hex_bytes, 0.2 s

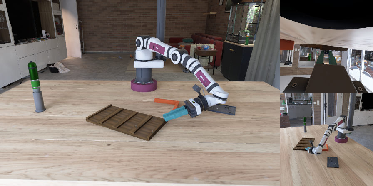R 112 380 750, -93 33 -14, 16 1 -99, 15. Camera 410, 0 34 94, 100 0 0

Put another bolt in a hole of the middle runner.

800800800800800800CF5
